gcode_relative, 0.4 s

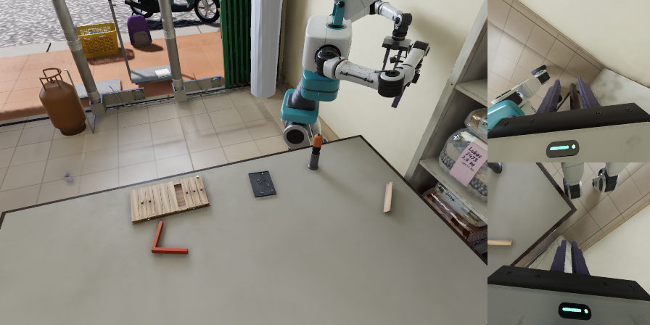R 393 -189 981, -9 -5 -99, 31 95 -8, 14. L 400 170 993, 0 0 -100, 95 -31 0, 43. Base. Camera -3 -1601 1761, -18 73 -66, 97 22 -2

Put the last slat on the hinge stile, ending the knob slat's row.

T1 G91 G1 X41.1 Y-93.5 Z-11.9 A-4.6 B1.8 C-22.4 S13.6
